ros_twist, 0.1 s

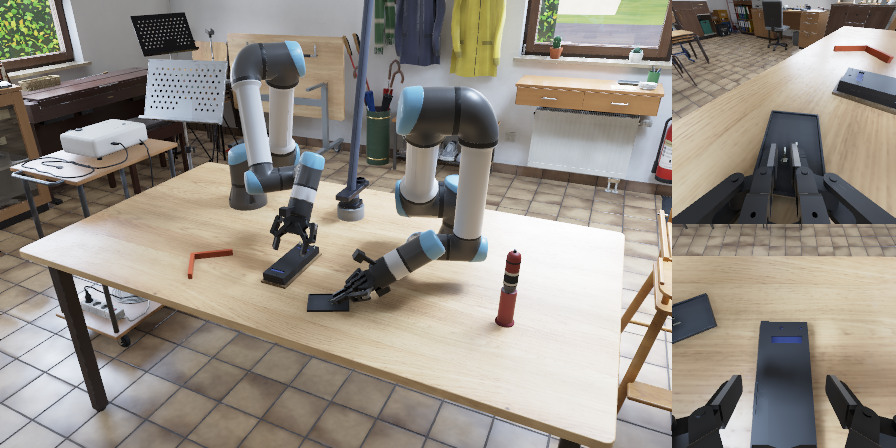R 423 1 72, 58 0 -82, 0 -100 0, 85. L 520 228 30, 47 -72 -50, -83 -55 1, 14. Camera 1565 768 819, -79 -42 -44, -46 89 -2

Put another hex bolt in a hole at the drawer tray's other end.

right_twist: {linear: {x: 0.000, y: -0.001, z: 0.000}, angular: {x: 0.00, y: 0.00, z: 0.00}}
right_gripper: {position: 0.085}
left_twist: {linear: {x: 0.006, y: -0.009, z: -0.016}, angular: {x: 0.00, y: 0.00, z: 0.00}}
left_gripper: {position: 0.014}
